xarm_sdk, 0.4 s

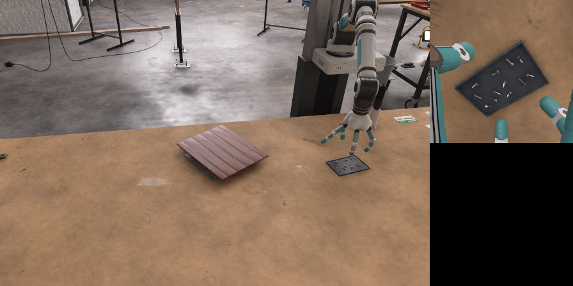R 689 -221 83, 1 0 -100, 99 17 1, 99, tips 0 -58 147, 112 -36 130, 34 47 147, -34 46 147, -113 -37 129. Base. Camera 1735 -949 864, -82 13 -56, 15 99 0
arm.set_servo_cartesian([688.9, -221.0, 83.0, 179.7, -0.1, 99.7])
arm.set_gripper_position(533)
arm.move_thumb(0.0, -57.7, 146.5)
arm.move_index(112.3, -36.5, 129.5)
arm.move_middle(34.0, 46.6, 146.8)
arm.move_ring(-33.7, 46.5, 146.7)
arm.move_little(-112.8, -36.7, 129.1)
base.move(0.0, 0.0, 0.0)

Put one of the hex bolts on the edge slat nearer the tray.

arm.set_servo_cartesian([689.1, -225.7, 82.0, 179.6, -0.6, 94.2])
arm.set_gripper_position(469)
arm.move_thumb(0.0, -51.4, 146.5)
arm.move_index(112.6, -36.6, 129.3)
arm.move_middle(30.0, 41.6, 146.8)
arm.move_ring(-29.7, 41.4, 146.7)
arm.move_little(-112.9, -36.8, 129.0)
